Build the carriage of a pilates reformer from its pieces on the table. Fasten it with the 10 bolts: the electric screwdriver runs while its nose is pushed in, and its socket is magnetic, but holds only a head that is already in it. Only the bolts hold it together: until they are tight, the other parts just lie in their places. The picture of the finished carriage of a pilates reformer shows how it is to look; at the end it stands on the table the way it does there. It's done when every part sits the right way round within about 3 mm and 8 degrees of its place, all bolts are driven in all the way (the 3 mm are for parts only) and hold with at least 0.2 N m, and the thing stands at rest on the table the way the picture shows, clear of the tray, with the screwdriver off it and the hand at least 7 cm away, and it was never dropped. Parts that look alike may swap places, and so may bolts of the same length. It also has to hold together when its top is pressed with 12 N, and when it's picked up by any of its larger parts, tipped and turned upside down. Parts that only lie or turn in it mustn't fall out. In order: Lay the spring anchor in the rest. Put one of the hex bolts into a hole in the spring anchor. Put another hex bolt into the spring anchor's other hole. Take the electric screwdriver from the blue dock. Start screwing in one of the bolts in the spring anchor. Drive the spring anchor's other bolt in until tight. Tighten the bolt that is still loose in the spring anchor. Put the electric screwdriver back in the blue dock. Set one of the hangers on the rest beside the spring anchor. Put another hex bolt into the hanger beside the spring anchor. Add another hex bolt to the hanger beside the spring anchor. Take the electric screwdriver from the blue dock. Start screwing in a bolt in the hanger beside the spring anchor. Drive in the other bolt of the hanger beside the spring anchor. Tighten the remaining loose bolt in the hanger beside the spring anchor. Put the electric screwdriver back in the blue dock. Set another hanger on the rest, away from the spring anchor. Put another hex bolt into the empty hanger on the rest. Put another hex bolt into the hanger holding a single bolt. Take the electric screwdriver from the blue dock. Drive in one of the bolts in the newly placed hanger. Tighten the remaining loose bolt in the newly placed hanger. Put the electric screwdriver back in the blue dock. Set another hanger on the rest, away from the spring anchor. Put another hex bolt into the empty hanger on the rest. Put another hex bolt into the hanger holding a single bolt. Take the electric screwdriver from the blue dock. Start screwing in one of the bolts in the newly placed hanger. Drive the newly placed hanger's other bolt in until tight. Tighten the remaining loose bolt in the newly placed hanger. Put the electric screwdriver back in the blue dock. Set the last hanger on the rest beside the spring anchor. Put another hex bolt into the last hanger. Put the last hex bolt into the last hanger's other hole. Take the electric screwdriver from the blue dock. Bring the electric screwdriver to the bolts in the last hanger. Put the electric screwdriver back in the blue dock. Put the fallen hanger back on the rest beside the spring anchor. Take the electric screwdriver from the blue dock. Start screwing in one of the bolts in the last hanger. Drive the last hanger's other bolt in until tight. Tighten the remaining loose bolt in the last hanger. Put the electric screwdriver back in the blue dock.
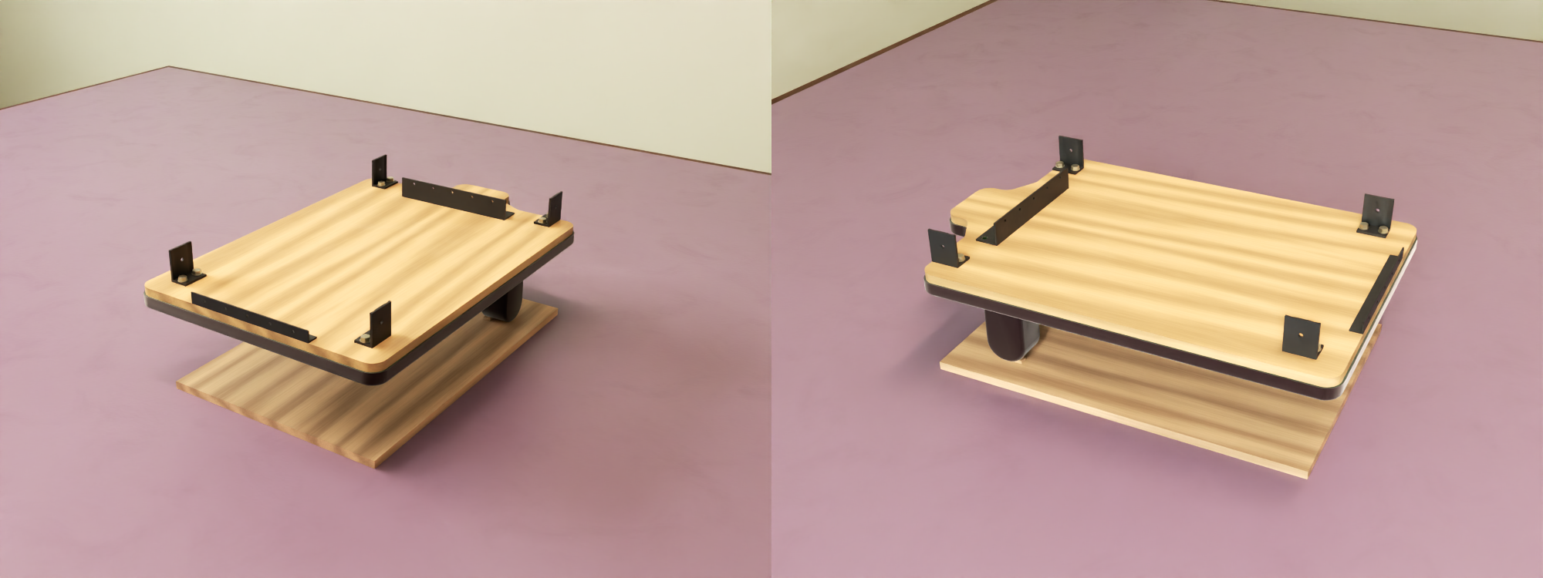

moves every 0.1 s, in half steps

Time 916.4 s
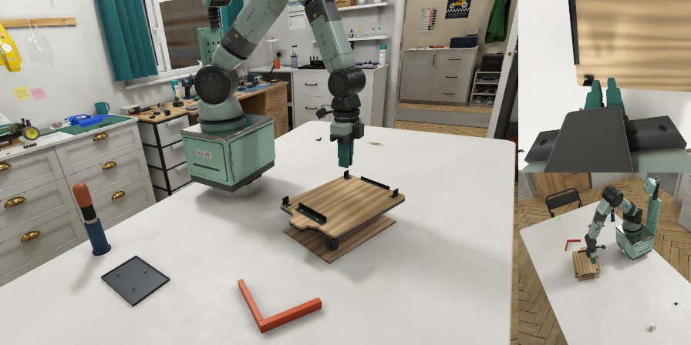C525 R553595460502600498432500427011e523467493

R451496461496538498500
R451498461496538498500
R449500463496538498500
R447502465496538498500
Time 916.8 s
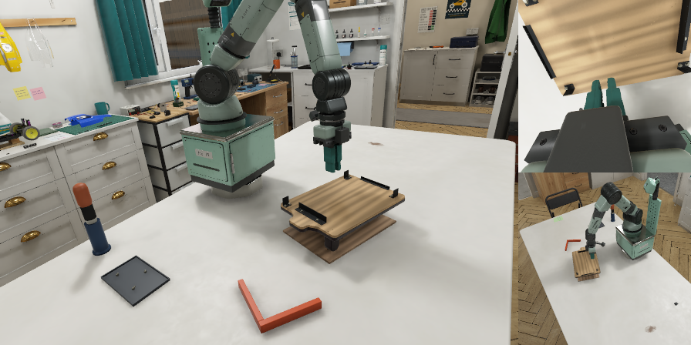C525 R542595453503600495414500449011e519465489

R447502465496538498500
R449502467496538500500
R451504469496538500500
R451506469496538500500
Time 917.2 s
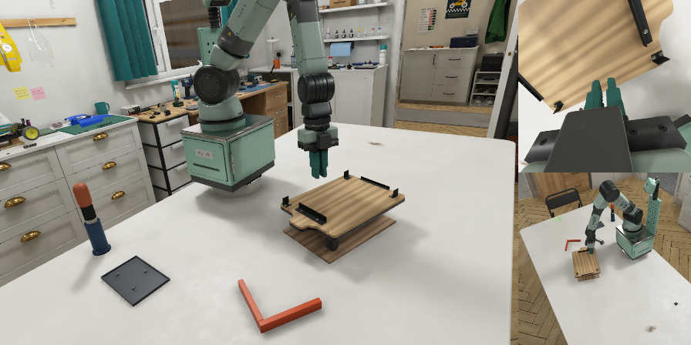C525 R532595447502600492404500471011e516464485

R449506469496538500500
R449506469494538499500
R447506469494538499500
R449508471496538500500
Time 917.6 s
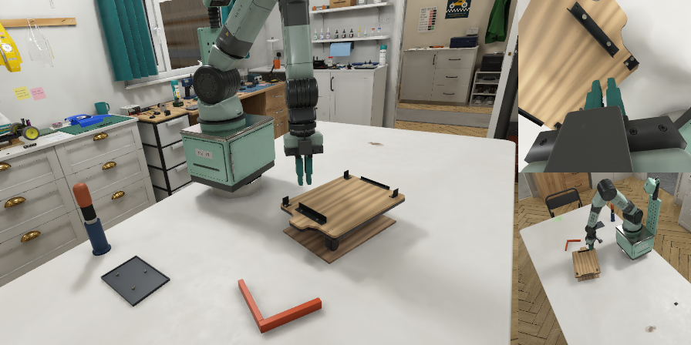C525 R520597439500599488400500503011e514464480

R449508471496538502500
R449508471496538502500
R447508471496538502500
R446510473494538501500
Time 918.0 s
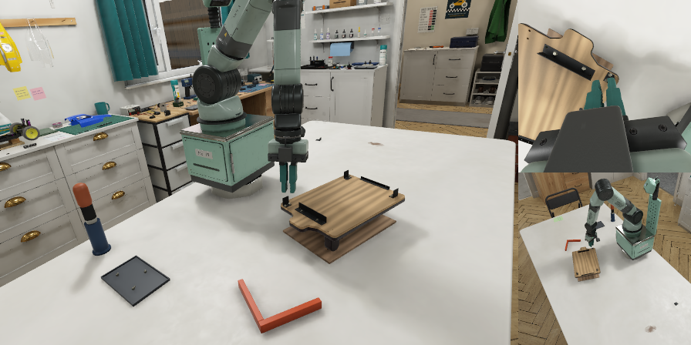C525 R509599434495599486405500530011e512465474

R448510475494538501500
R448512477496540502500
R446510477496540502500
R448508477496538504500
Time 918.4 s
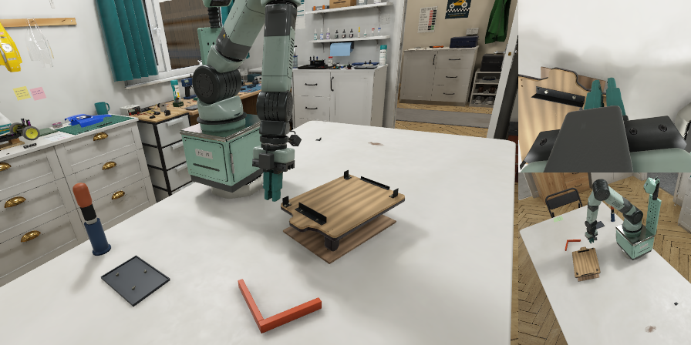C525 R499601429491598484415500553011e511467468

R446508477496538504500
R450510477496538504500
R448510477498538504500
R448512479498538504500
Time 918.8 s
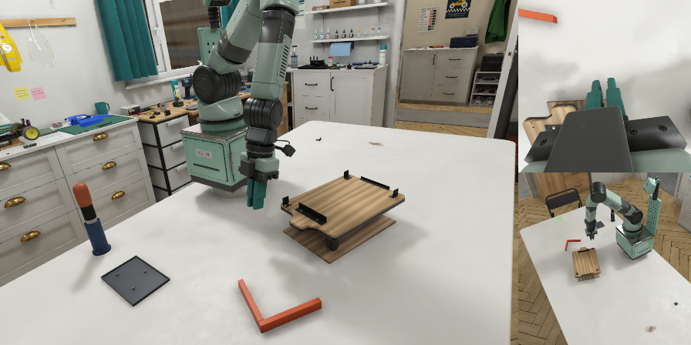C525 R486603424483598486436499577011e513471464

R448512479498538504500e512526477
R448512481498538504500e514530475
R447512483498536504500
R447514483498538504500
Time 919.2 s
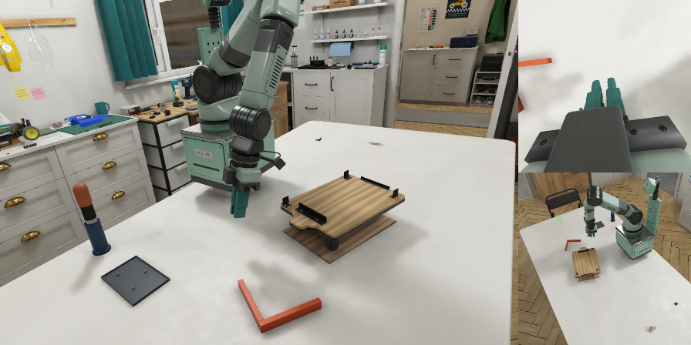C525 R475606420477597490460500592011e515477458

R449512483498538504500e520540476
R451510483497538506500
R452510481497538506500
R451512483500538504500
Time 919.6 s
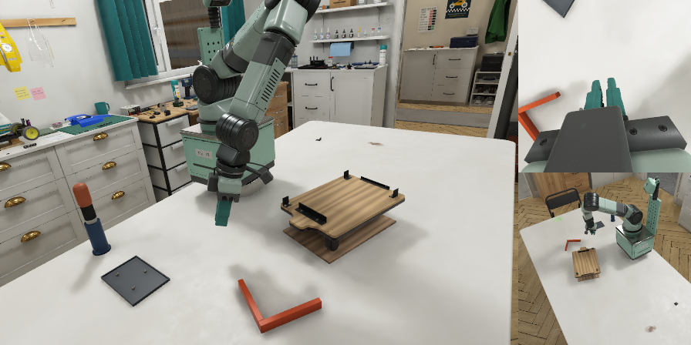C525 R465608417472596496487500599011e519486453

R447514483500538504500
R447512483499538506500
R451514485499538506500
R451516485500538504500
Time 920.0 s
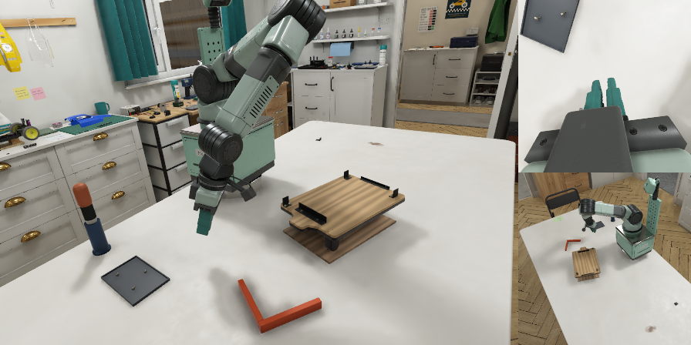C525 R454611414469595505515500599011e520497446

R447516485500538504500
R449516485502538504500
R449516485502538504500
R451516485502538504500
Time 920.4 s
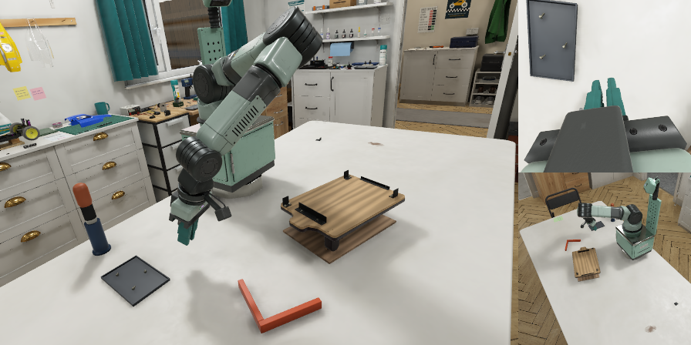C525 R443614411469594515542500591011e516507437

R449516485502538504500
R449516485502538504500
R449516487502538504500
R449518487502538504500
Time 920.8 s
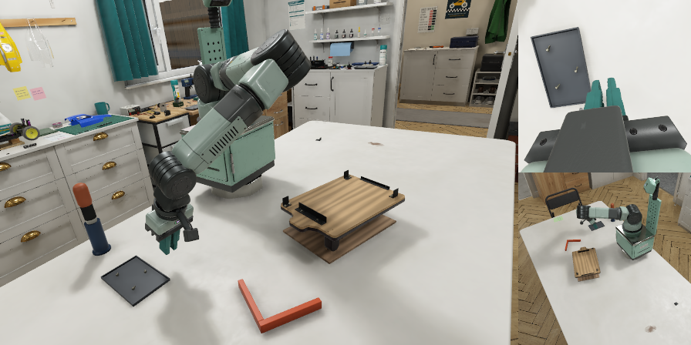C525 R432618408472593525566500575011e509518429

R449520487504538504500
R449520487504536502500
R451522489504536502500
R457520492502532502500
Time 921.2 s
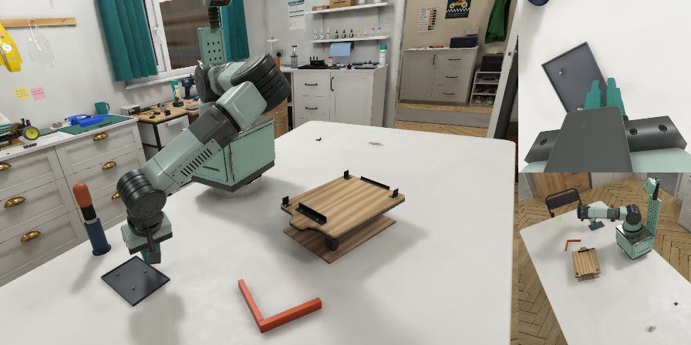C525 R422622406478591535584499555011e498527422

R465520493502526502500e458538482
R476518494502518500500
R488514497500510500500
R494506499
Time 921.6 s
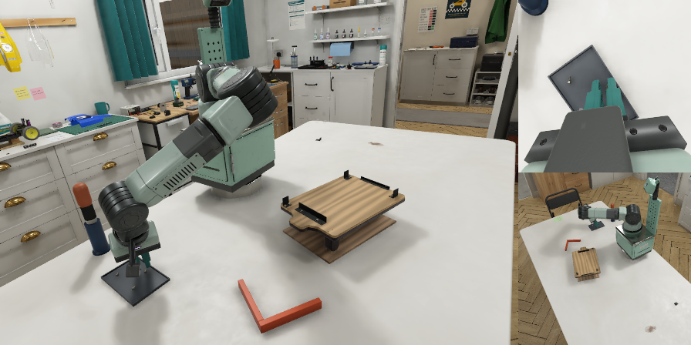C525 R418625405482591538589499545011e490533419

hold
hold
hold
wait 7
R500504500500506500500
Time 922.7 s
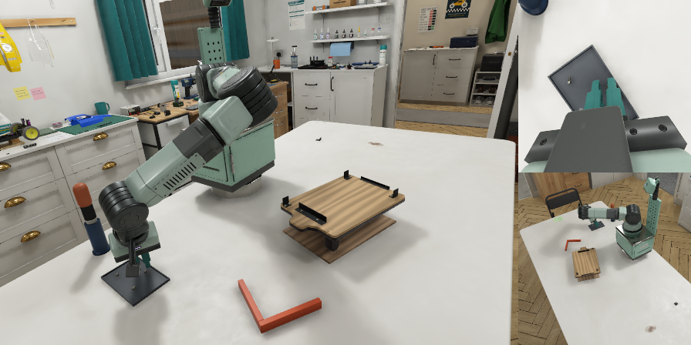C525 R417625405481591537589500545011e490533419

R502508502502510502500
R502510502502508502500
R502512500
R500510500
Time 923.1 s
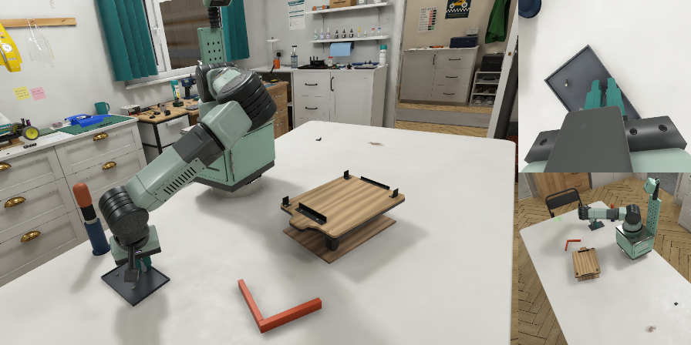C525 R418628405482590539592500540011e489535419

R500508500
hold
R500502500500500500489
hold
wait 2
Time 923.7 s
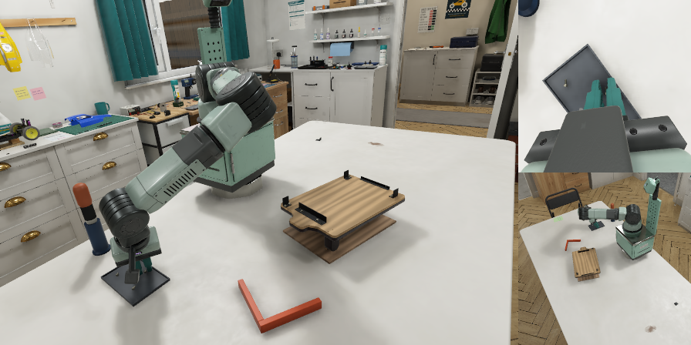C525 R418628405482590539592500540011e489536419

hold
hold
hold
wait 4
Re467448493
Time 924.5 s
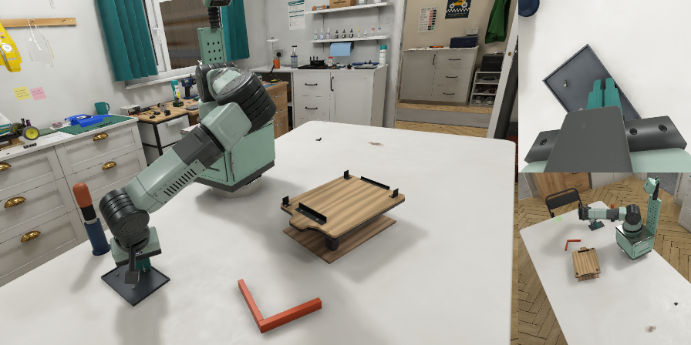C525 R418628405482590539592500540006e489536419

hold
hold
R500500500500500500500
hold
R500500500
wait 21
R502498500
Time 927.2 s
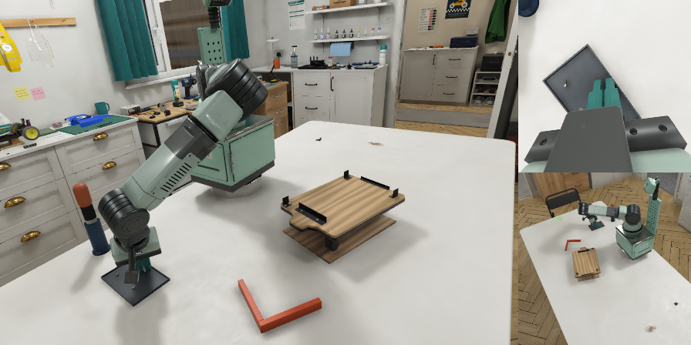C525 R418628405483590539592500540006e485529418

R514488503500492500500
R528476505500482500500
R541472508500472500500
R551470513500466500500
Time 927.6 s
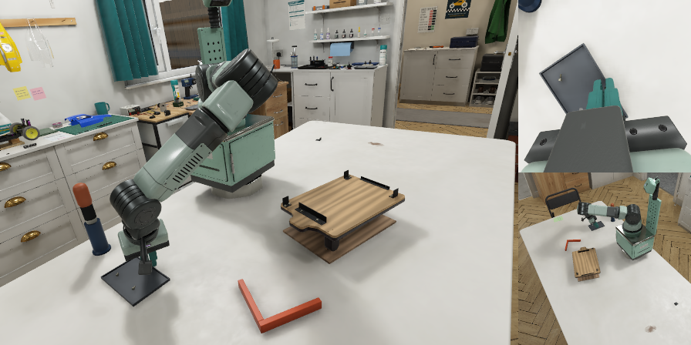C525 R423624406478591536586500551006e492524420

R555470513500462500500
R557470512500462500500
R557474512502462500500
R557476514502462500500
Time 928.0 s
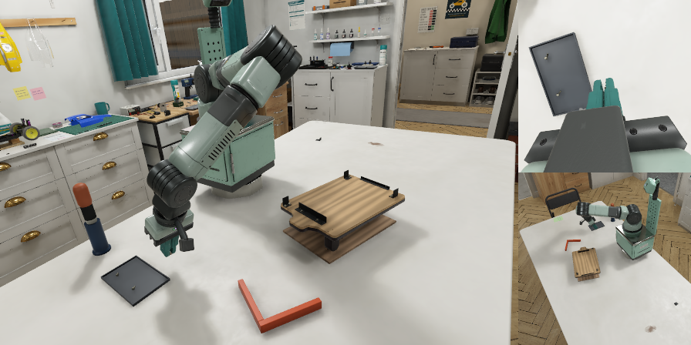C525 R433619408470591530571500570006e505514428

R559476516500464500500
R559474516500464500500
R557476515502462500500
R555478515502462500500
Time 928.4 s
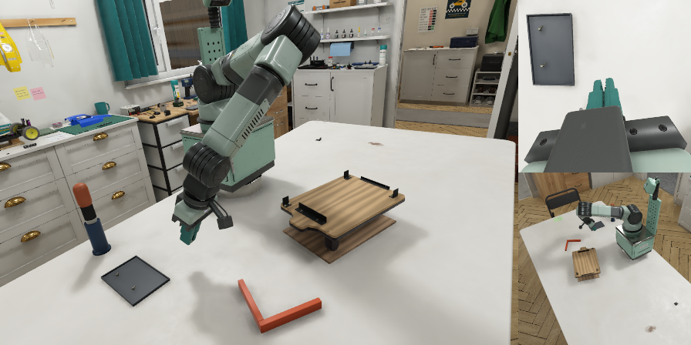C525 R446614411463591521549500587006e516505438

R555480515500464500500
R557478515500464500500
R557480517500464500500
R558482522500462500500
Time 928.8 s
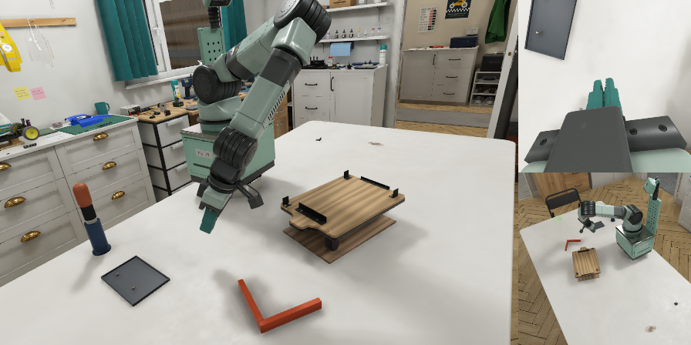C525 R457609414459590510524500597006e524497450

R558484522500462500500
R556482519500462500500
R556482519500462500500
R558484522500462500500
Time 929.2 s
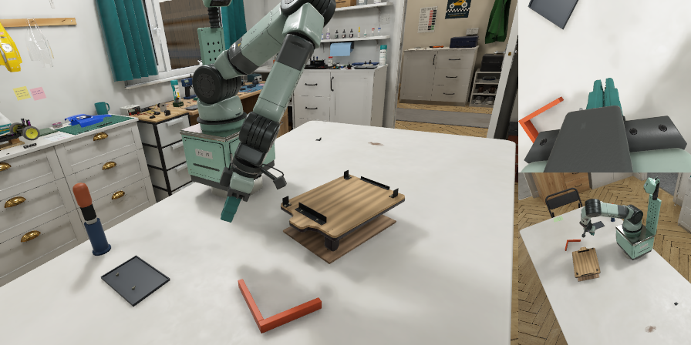C525 R471605419458590496492500600006e529489462

R556486521500464500500
R558484524500464500500
R558482522500464500500
R558482522500462500500
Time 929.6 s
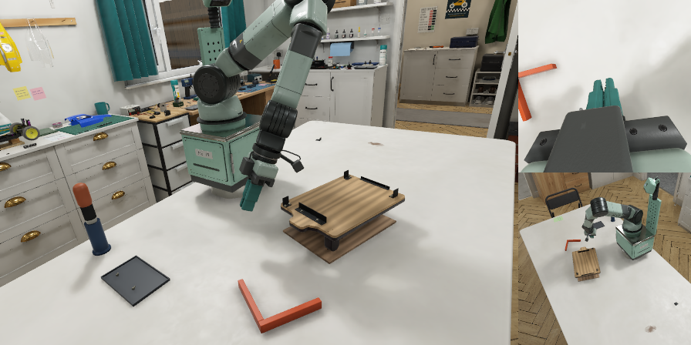C525 R484602423460590485466501594006e532483475

R554484523502462500500
R556484523500462500500
R556486525500464500500
R556486527500464500500
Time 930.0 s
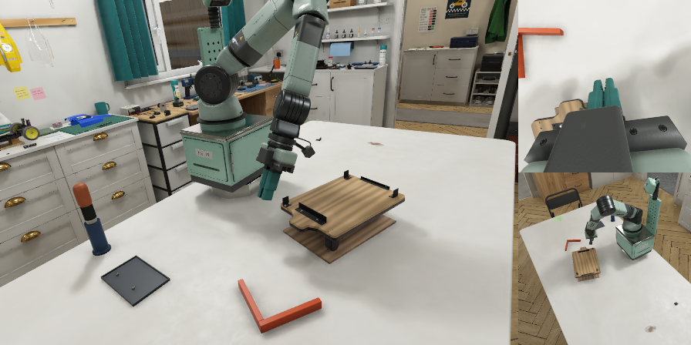C525 R494599427465590476444501583006e532478487

R557488530500462500500
R557490530500462500500
R557492532500462500500
R557492532500462500500
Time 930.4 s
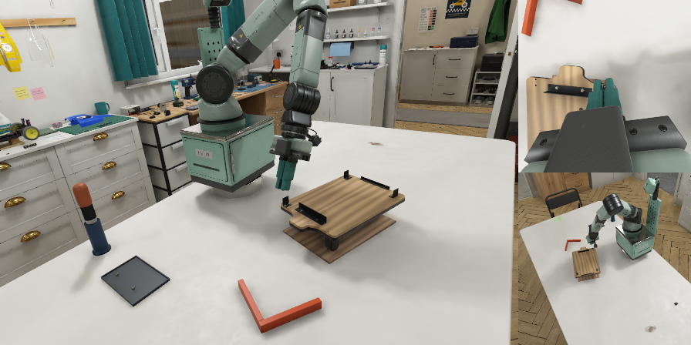C525 R507596434474590466422500562006e531474498

R557490532500462500500
R555490529500464500500
R557494532500464500500
R559498536500462500500
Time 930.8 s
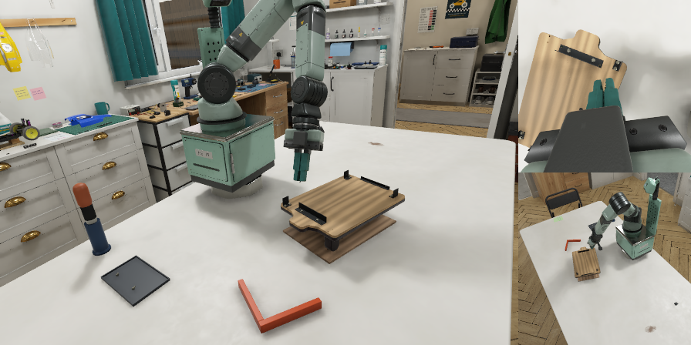C525 R520594441483590460408500539006e530472507

R559500536500462498500
R555502535502462498500
R555502535500462500500
R555504535500462500500
